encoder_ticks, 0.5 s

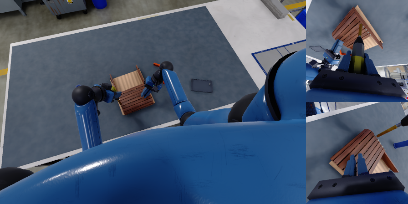R joints -1 8 82 41 -100 25, 448 -65 87, -18 64 -75, 40 74 54, 11. L joints -10 -7 128 18 -94 -30, 442 83 223, 37 -38 -85, 71 71 -1, 38. Torso joints 740. Base. Camera 85 -16 880, 35 -10 -93, -28 -96 0
2037,2142,2980,2513,916,2332,11,1938,1968,3506,2257,978,1712,38,740,0,0,2048

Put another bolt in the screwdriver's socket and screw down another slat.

2037,2142,2980,2513,916,2332,11,1940,1965,3506,2258,981,1709,28,740,0,0,2048
